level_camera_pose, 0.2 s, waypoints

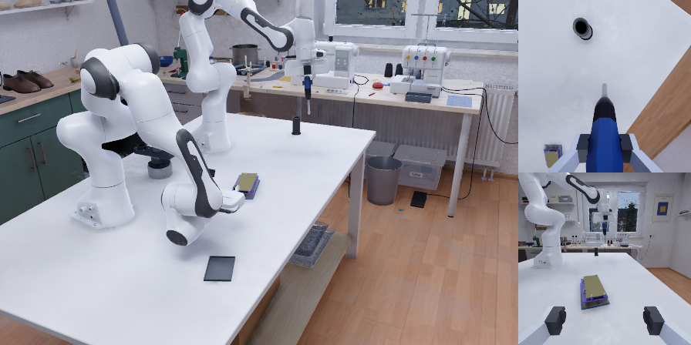R -134 690 1405, 42 -14 90, 91 1 -42, 80. L 208 533 2145, 7 100 -4, 100 -7 -1, 28. Camera 1587, -1 42 91, 100 2 0
R466673601542486590591501458080 L552633786507600496600493499028

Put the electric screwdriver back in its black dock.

L548633800504600498600496502000
